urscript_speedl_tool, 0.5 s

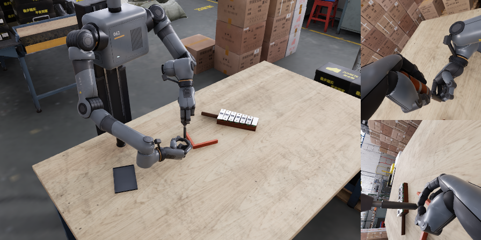R 15 899 1074, 38 -9 92, 83 47 -30, 0, tips 18 40 107, 25 53 108, 6 45 64, -13 42 58. L 11 773 1066, 0 100 4, -14 -4 99, 21, tips 17 -26 123, 25 -63 125, 6 -64 125, -14 -43 56. Base. Camera 991, 0 59 81, 100 1 0

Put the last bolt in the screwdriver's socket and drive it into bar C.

speedl(in_tool([0.000, 0.000, 0.000, 0.00, 0.00, 0.00]), a=5) # right
rq_move(255) # right
set_thumb([0.000, 0.000, 0.000]) # right
set_index([0.000, 0.000, 0.000]) # right
set_middle([0.000, 0.000, 0.000]) # right
set_ring([0.000, 0.000, 0.000]) # right
speedl(in_tool([0.000, 0.004, 0.002, -0.01, 0.00, 0.29]), a=5) # left
rq_move(239) # left
set_thumb([0.000, 0.000, 0.000]) # left
set_index([0.000, 0.000, 0.000]) # left
set_middle([0.000, 0.000, 0.000]) # left
set_ring([0.000, 0.000, 0.000]) # left
set_base([0.000, 0.000, 0.000])
